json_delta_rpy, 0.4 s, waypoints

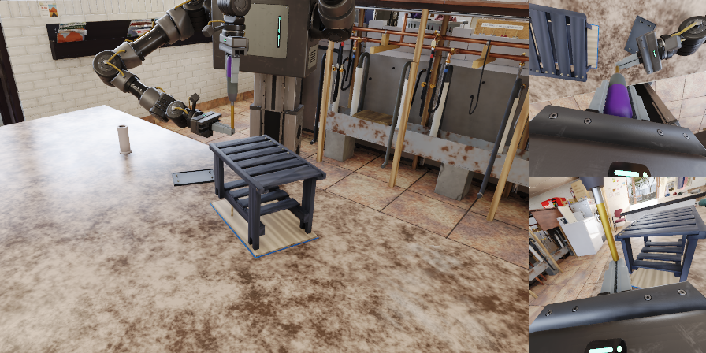R 367 1 185, 17 98 -8, 99 -17 0, 2. L 369 10 359, 3 -3 -100, -71 -70 0, 33. Base. Camera 1478 517 624, -85 -30 -44, -35 94 3

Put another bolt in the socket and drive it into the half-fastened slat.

{"right": {"position": {"x": 0.1, "y": -0.1, "z": -0.1}, "grip": 0.13}, "left": {"position": {"x": -0.5, "y": -0.3, "z": 1.0}, "rotation": {"roll": -0.3, "pitch": 0.3, "yaw": 0.0}, "grip": 0.00}}
